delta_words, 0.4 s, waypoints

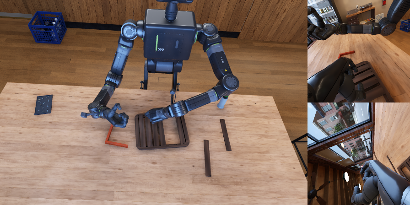R -93 823 565, 64 -77 0, 48 39 -79, 25, tips 17 19 106, 17 74 108, 6 44 74, -10 40 66, -21 39 60. L 62 1025 685, -4 94 34, 100 0 10, 21, tips 17 -22 106, 17 -72 107, 6 -44 74, -10 -40 66, -21 -39 59. Base. Camera 1881, 4 79 61, 100 -6 0

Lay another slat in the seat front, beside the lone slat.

R right 0 close 1t500500500i500500500m500500499r500500500l500500499 L right 49 down 4 near 36 ccw 27 tipright 2 open 3t500502500i500498500m500500500r500500499l500500500 B500500500
